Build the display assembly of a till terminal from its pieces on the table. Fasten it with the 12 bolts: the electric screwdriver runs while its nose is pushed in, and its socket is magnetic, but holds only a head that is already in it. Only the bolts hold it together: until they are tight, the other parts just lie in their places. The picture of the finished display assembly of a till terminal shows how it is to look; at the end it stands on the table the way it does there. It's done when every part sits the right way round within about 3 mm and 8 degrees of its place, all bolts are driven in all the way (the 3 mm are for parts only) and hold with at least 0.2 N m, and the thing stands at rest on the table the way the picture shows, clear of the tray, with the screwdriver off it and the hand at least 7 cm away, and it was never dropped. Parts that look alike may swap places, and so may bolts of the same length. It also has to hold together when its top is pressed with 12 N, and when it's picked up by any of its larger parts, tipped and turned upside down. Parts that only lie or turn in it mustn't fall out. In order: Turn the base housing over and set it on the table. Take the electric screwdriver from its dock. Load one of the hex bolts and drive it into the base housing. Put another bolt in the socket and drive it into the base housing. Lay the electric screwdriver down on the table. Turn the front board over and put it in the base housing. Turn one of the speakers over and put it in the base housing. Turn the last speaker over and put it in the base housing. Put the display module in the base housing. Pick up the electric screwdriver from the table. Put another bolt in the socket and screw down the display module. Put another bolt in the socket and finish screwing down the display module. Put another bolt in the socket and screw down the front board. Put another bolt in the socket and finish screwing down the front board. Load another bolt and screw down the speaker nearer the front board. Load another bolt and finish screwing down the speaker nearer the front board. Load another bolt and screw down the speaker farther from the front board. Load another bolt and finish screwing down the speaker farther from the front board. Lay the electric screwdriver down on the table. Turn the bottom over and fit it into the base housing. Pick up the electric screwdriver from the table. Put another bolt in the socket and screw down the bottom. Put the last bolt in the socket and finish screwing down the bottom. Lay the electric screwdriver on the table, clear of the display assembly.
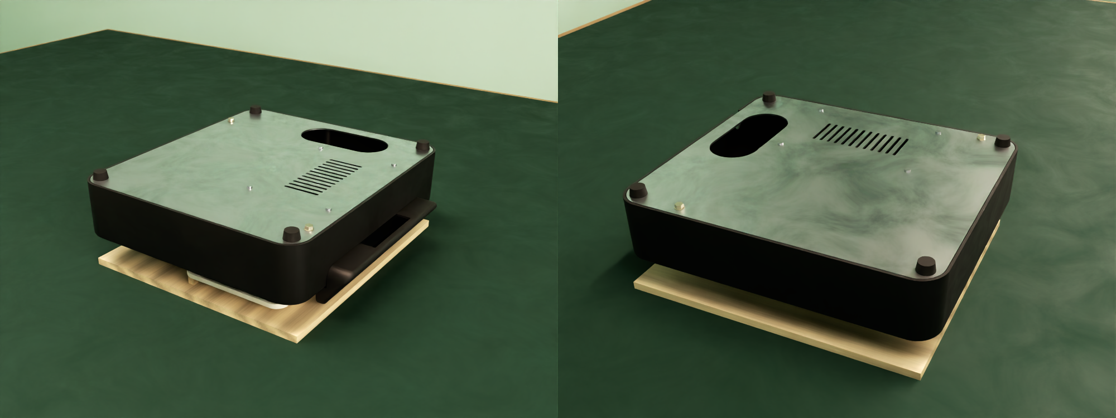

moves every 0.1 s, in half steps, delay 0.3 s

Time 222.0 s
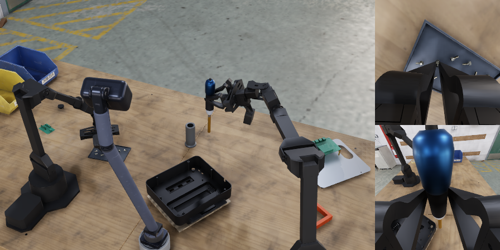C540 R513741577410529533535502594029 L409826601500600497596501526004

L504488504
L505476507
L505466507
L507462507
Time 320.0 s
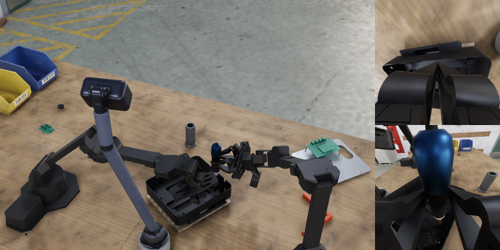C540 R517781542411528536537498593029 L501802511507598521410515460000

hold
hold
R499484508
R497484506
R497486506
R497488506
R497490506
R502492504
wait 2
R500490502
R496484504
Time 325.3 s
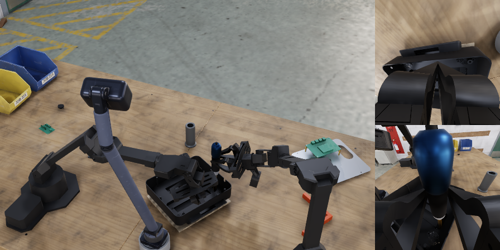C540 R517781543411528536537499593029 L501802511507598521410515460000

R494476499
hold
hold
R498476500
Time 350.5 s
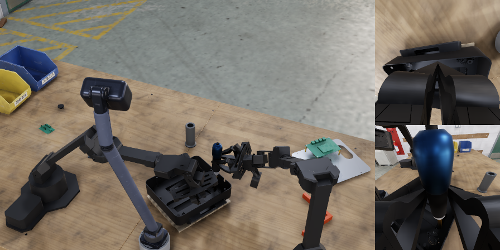C540 R518781543411527537538499593029 L501802511507598521410515460000

R496480502
R496480500
R496480500
hold
R498482500
hold
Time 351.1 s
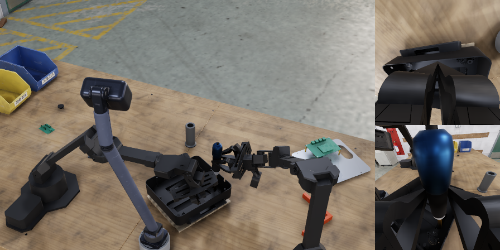C540 R518781543411527536538499593029 L501802511507598521410515460000

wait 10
R498480502
R498482502
R498484502
R498486500
R498490500
R500492502
R502494502
R502492502
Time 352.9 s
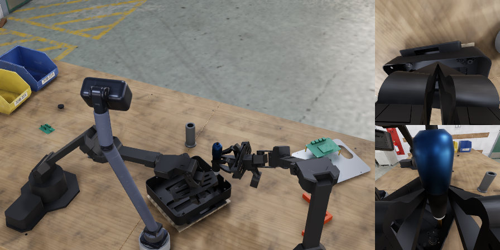C540 R518781543411527536538499593029 L501802511507598521410515460000

R498486498
R494482495
hold
R496484500
R503488506
R507490511
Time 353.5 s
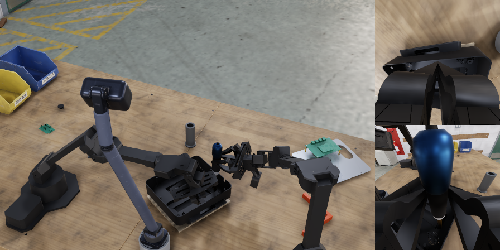C540 R518781543411527537537498593029 L501802511507598521410515460000

hold
R503488510
R498482504
R496480502
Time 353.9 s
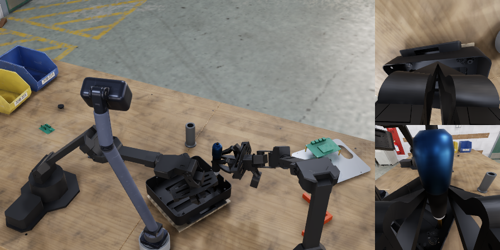C540 R518781543411527536537498593029 L501802511507598521410515460000

hold
hold
R498480500
hold
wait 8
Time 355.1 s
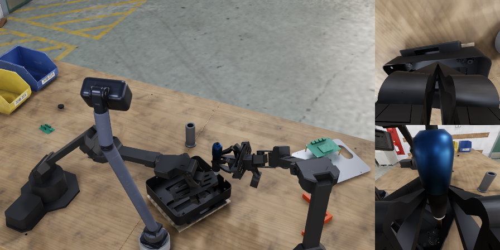C540 R518781543411527536537499593029 L501802511507598521410515460000

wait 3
R500480502
R500482500
R498486500
R500488500
R500492500
hold
hold
R500490502
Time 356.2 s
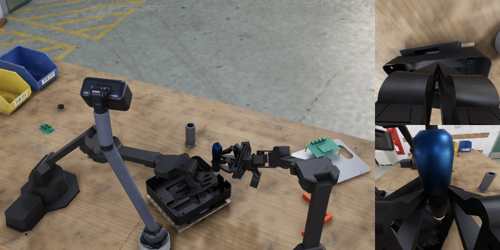C540 R518781543411527536537499593029 L501802511507598521410515460000

R498488502
R498486502
hold
R499488506
R503490510
R505490511
hold
R501488506
R498482502
R496480500
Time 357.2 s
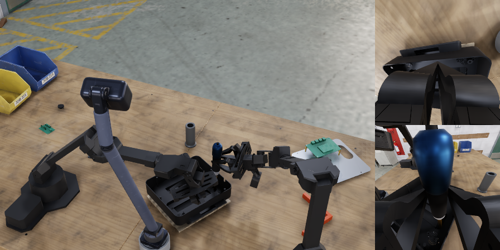C540 R518781543411527536537499593029 L501802511507598521410515460000

hold
R498480500
hold
hold
hold
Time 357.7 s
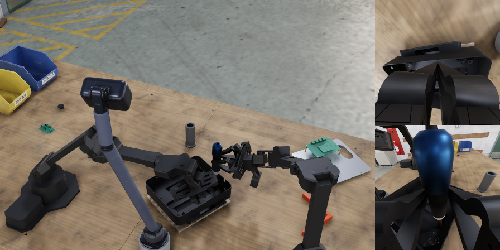C540 R518781543411527536537499593029 L501802511507598521410515460000

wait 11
R500482502
hold
hold
R500484500
R498486500
R496484498
hold
hold
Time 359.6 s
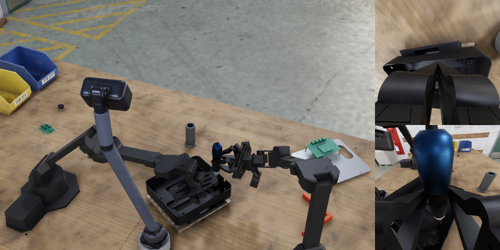C540 R518781543411527536537499593029 L501802511507598521410515460000

hold
R500488504
R503490506
R503492508
R503490506
R498484502
R494480497
R494478497
R496480500
R501486506
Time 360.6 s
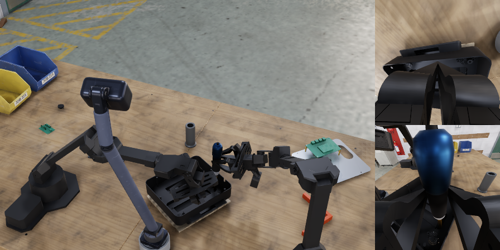C540 R518781543411527536537499593029 L501802511507598521410515460000

R505490511
R505492513
hold
R503488508
hold
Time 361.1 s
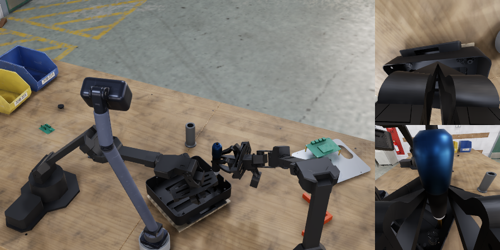C540 R518781543411527536537499593029 L501802511507598521410515460000

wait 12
R503484506
R504470504508500501500
R502456504510500503500
R498446502
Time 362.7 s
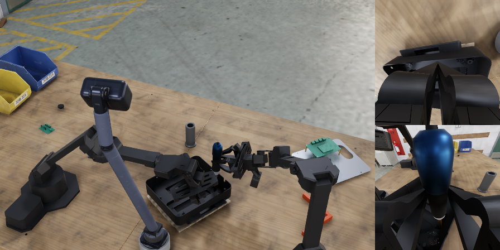C540 R518781543411527536537499593029 L501802511507598521410515460000

R492438499
R486430499510500501500
R482432496508500499500
R486454499506500499500
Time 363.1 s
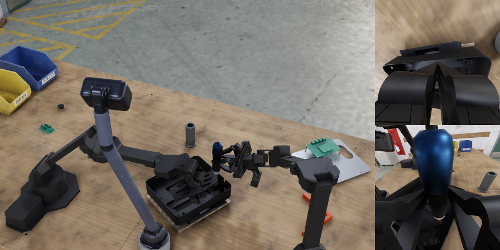C540 R518780543411527536537500593029 L501802511507598521410515460000

R494478501506500501500
R498486504506500501500
R499486506
hold
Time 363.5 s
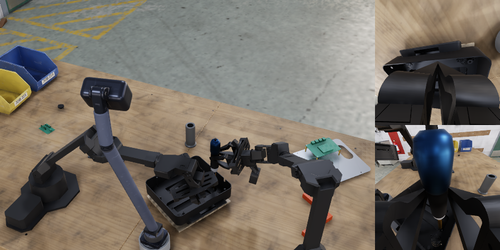C540 R516776542411529535537500593029 L501802511507598521410515460000

hold
hold
hold
hold
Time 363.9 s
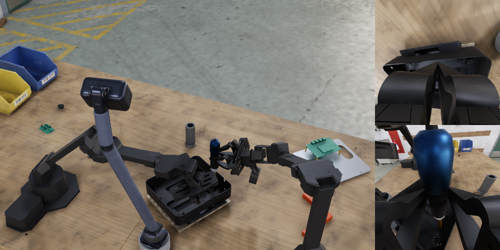C540 R516777542411529535537499593029 L501802511507598521410515460000

hold
hold
hold
hold
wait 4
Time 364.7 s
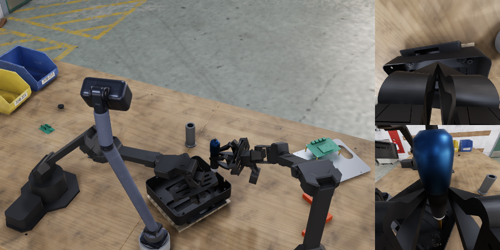C540 R516777542411529535537499593029 L501802511507598521410515460000

hold
hold
hold
hold
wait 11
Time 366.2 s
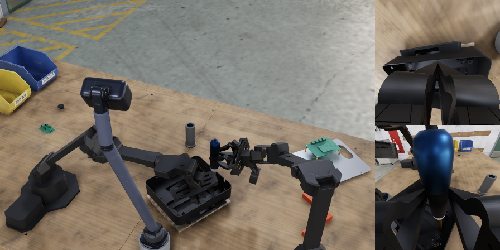C540 R516777542411529535537499593029 L501802511507598521410515460000

hold
hold
hold
hold
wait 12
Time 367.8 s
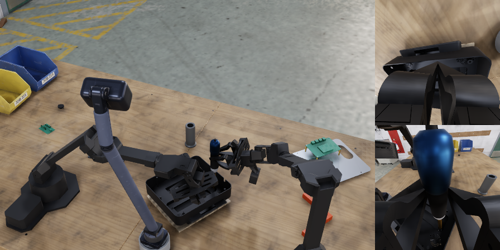C540 R516777542411529535537499593029 L501802511507598521410515460000

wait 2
R500484504
R502492504
R504500502
R504504502
R504502502
R504496504
R504494504
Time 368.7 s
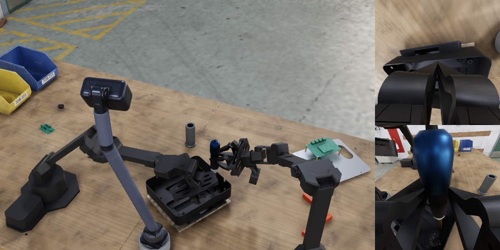C540 R516778542411529535536498593029 L501802511507598521410515460000

R503494506
R504494504
hold
R502490504
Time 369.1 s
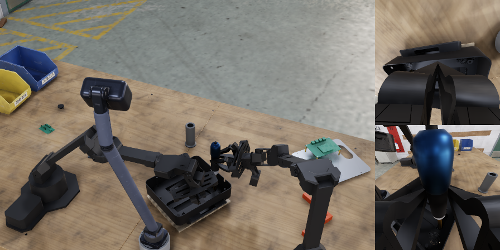C540 R517780542411529535537498593029 L501802511507598521410515460000

R504490504
R506492505
R504492504
R502492504
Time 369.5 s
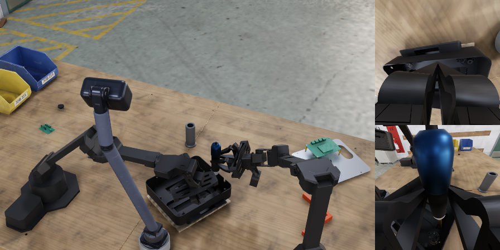C540 R517780542411529536537498593029 L501802511507598521410515460000

R497490506
R493486505
R491486505
R491486507
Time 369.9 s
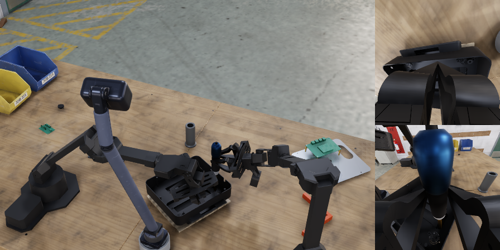C540 R517780543411529536537499593029 L501802511507598521410515460000

R495484508
R501484512
hold
hold
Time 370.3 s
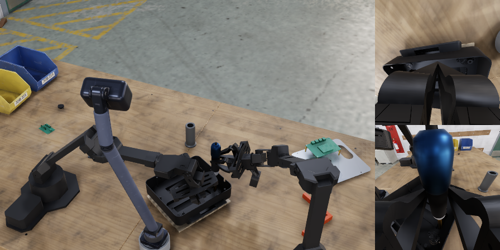C540 R517781543411529536537499593029 L501802511507598521410515460000

hold
hold
hold
hold
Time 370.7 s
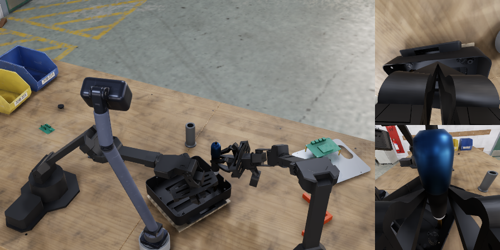C540 R517781543411529535537500593029 L501802511507598521410515460000

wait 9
R499486508
hold
R499488506
R503490506
R503492506
hold
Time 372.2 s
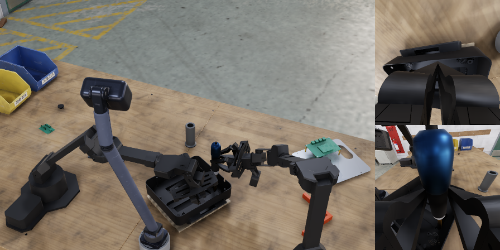C540 R517781543411529536537500593029 L501802511507598521410515460000

hold
R499488506
R497486506
R495480506
hold
R499482510
R505486513
hold
R505486511
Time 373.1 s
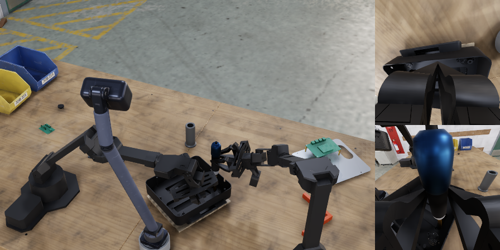C540 R517781544411529536537500593029 L501802511507598521410515460000

R500480504
R496476500
hold
R496476498
R498478498
hold
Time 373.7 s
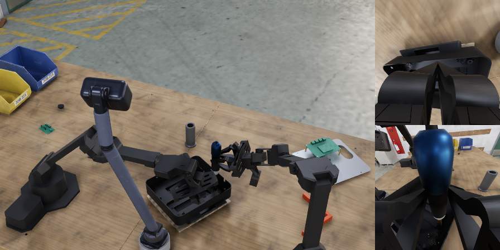C540 R517781544411529535537501593029 L501802511507598521410515460000

hold
hold
hold
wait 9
R498480498
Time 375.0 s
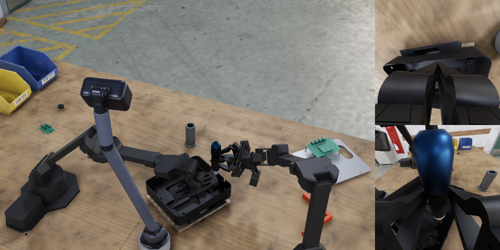C540 R517781544411529535537501593029 L501802511507598521410515460000

R498482498
R498486498
R500486502
hold
R500488504
hold
R498486504
R498484504
hold
hold
R501486506
R505486509
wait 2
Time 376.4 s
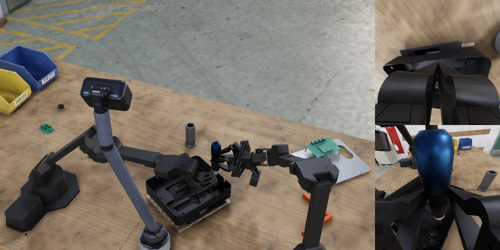C540 R517781544411529536537500593029 L501802511507598521410515460000

R500482504
R496476500
hold
hold
R498478500
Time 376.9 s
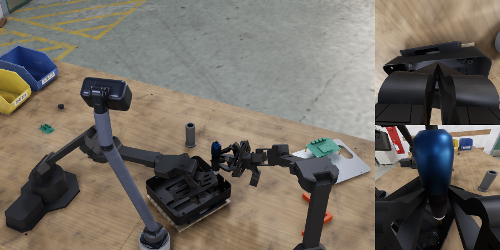C540 R517781544411529535537500593029 L501802511507598521410515460000

hold
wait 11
R498482500
R500484500
R500488500
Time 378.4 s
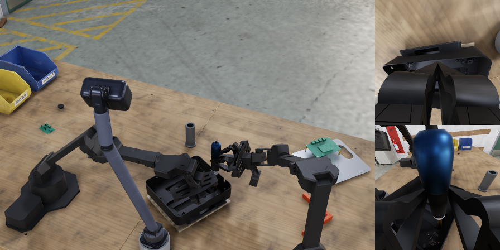C540 R517781544411529535537500593029 L501802511507598521410515460000

R500490500
hold
R502492500
hold
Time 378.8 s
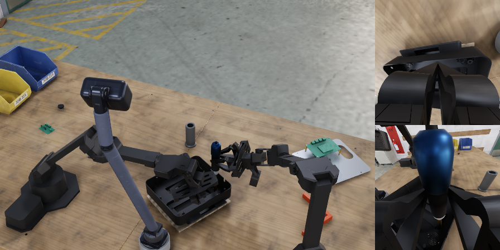C540 R517781544411529536537500593029 L501802511507598521410515460000

R500490500
R500490502
R498488502
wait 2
R501488506
R503488510
hold
R503486510
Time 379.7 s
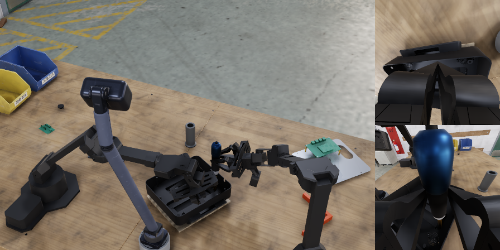C540 R517781544411529536537500593029 L501802511507598521410515460000

R500482504
R496478500
hold
hold
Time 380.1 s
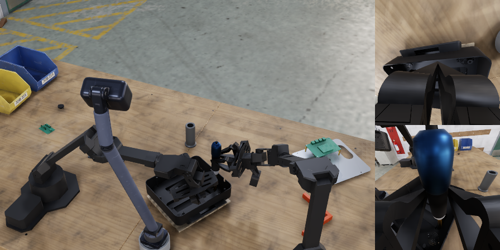C540 R517781544411529535537500593029 L501802511507598521410515460000

hold
R498478500
hold
hold
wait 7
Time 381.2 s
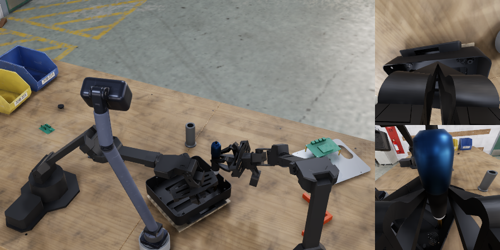C540 R517781544411529536537501593029 L501802511507598521410515460000

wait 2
R498480500
R500482498
R498484498
R498486498
R500488500
R500488502
hold
R500488504
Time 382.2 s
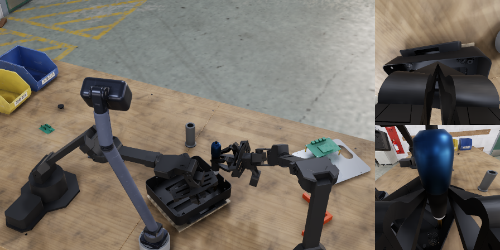C540 R517781544411529536537500593029 L501802511507598521410515460000

R500486504
R498484504
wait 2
R501486506
R505486511
R505488511
R503486508
R500482504
R494476499
R494476497
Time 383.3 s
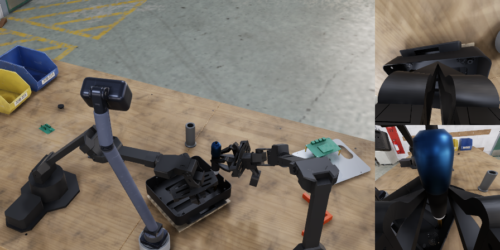C540 R517781544411529535537500593029 L501802511507598521410515460000

hold
R496478498
R498478500
hold
hold
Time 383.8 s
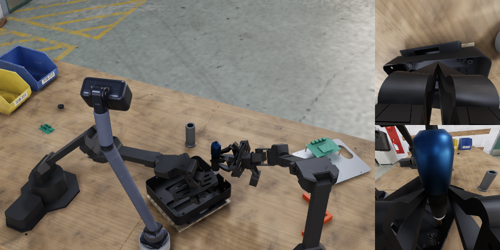C540 R517781544411529536537500593029 L501802511507598521410515460000

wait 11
R500480498
R498482498
R500484498
R502486500
R504488502
hold
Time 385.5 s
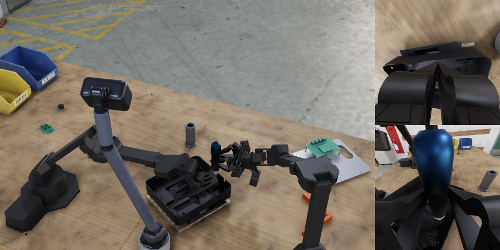C540 R517781544411529536537500593029 L501802511507598521410515460000

R502488502
R500482498
R498478496
R496476496
R498478498
R504484504
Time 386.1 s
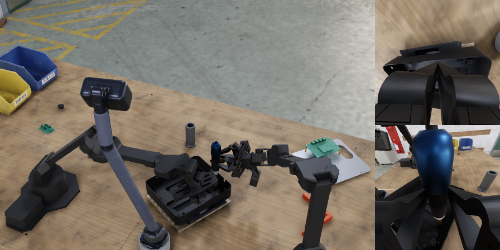C540 R517781544411529535537500593029 L501802511507598521410515460000

R507488511
R507488513
R505488511
R500484504
